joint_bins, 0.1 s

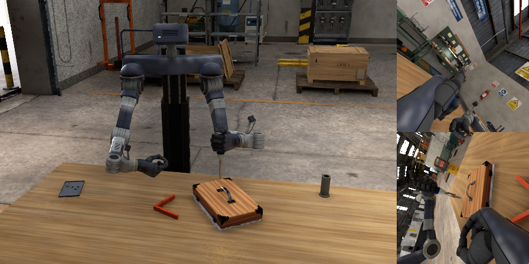R joints 9 50 -21 38 95 -99 14, 511 -3 180, -75 66 7, 59 71 -39, 0, tips 17 40 106, 19 50 107, 7 45 62, -10 43 56, -22 42 51. L joints 23 39 5 66 97 -92 11, 554 187 310, -23 -97 9, -96 22 -15, 0, tips 57 -99 78, 22 -39 76, 5 -37 75, -11 -35 74, -29 -46 76. Torso joints 552. Base. Camera 2188 179 946, -93 -2 -35, -2 100 -1

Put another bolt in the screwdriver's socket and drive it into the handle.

128 128 128 129 127 129 130 0 128 128 128 128 128 128 128 128 128 128 128 128 128 128 128 129 129 128 123 128 125 124 0 128 128 128 128 128 128 128 128 128 128 128 128 128 128 128 128 128 128 128
